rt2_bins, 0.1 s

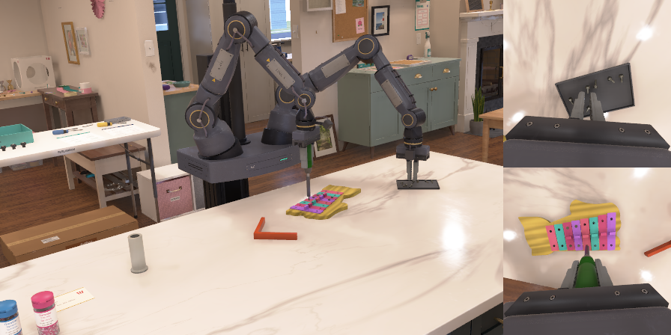R 361 24 913, -1 -1 -100, 35 -94 0, 29. L 464 439 790, 0 -1 -100, 92 40 0, 9. Base. Camera 1759 -1112 1434, -80 52 -28, 56 83 -7

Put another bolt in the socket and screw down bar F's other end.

0 128 128 128 128 128 128 255 128 128 128 128 128 128 210 128 128 128
